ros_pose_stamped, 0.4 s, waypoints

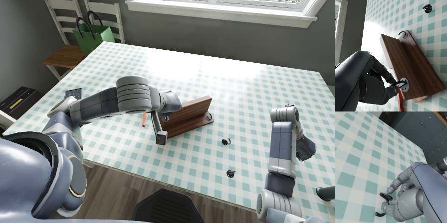R 459 -447 30, -4 -13 -99, -27 -95 14, 8, tips 15 30 125, 16 63 125, 6 44 74, -10 40 66, -21 40 59. L 392 106 206, 23 30 -93, -67 74 7, 0, tips 15 -40 124, 16 -54 126, 7 -43 71, -10 -41 63, -21 -39 57. Base. Head 15 53. Camera 105 19 622, 58 16 -80, 26 -97 0
right_pose: {position: {x: 0.4587, y: -0.4467, z: 0.0296}, orientation: {x: 0.988, y: -0.139, z: -0.009, w: 0.068}}
right_gripper: {position: 0.0081}
right_thumb: {thumb_x: 0.0149, thumb_y: 0.0305, thumb_z: 0.1247}
right_index: {index_x: 0.0156, index_y: 0.0634, index_z: 0.1255}
right_middle: {middle_x: 0.0064, middle_y: 0.0437, middle_z: 0.0742}
right_ring: {ring_x: -0.0097, ring_y: 0.0404, ring_z: 0.0658}
right_little: {little_x: -0.0212, little_y: 0.0395, little_z: 0.0593}
left_pose: {position: {x: 0.3915, y: 0.1065, z: 0.2061}, orientation: {x: -0.348, y: 0.918, z: 0.100, w: 0.162}}
left_gripper: {position: 0.0000}
left_thumb: {thumb_x: 0.0150, thumb_y: -0.0404, thumb_z: 0.1242}
left_index: {index_x: 0.0162, index_y: -0.0541, index_z: 0.1257}
left_middle: {middle_x: 0.0066, middle_y: -0.0434, middle_z: 0.0715}
left_ring: {ring_x: -0.0097, ring_y: -0.0406, ring_z: 0.0635}
left_little: {little_x: -0.0213, little_y: -0.0394, little_z: 0.0574}
base: {forward: 0.0000, left: 0.0000, turn_left: 0.000}
head: {pan: 0.263, tilt: 0.926}

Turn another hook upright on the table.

right_pose: {position: {x: 0.4586, y: -0.4469, z: 0.0295}, orientation: {x: 0.988, y: -0.138, z: -0.009, w: 0.068}}
right_gripper: {position: 0.0080}
right_thumb: {thumb_x: 0.0151, thumb_y: 0.0304, thumb_z: 0.1246}
right_index: {index_x: 0.0155, index_y: 0.0637, index_z: 0.1255}
right_middle: {middle_x: 0.0063, middle_y: 0.0436, middle_z: 0.0734}
right_little: {little_x: -0.0210, little_y: 0.0395, little_z: 0.0594}
left_pose: {position: {x: 0.3994, y: 0.1142, z: 0.1290}, orientation: {x: -0.356, y: 0.915, z: 0.102, w: 0.161}}
left_thumb: {thumb_x: 0.0155, thumb_y: -0.0423, thumb_z: 0.1238}
left_index: {index_x: 0.0168, index_y: -0.0529, index_z: 0.1256}
left_middle: {middle_x: 0.0066, middle_y: -0.0434, middle_z: 0.0714}
left_ring: {ring_x: -0.0097, ring_y: -0.0407, ring_z: 0.0633}
left_little: {little_x: -0.0211, little_y: -0.0394, little_z: 0.0573}
base: {forward: -0.0001, left: -0.0002, turn_left: 0.000}
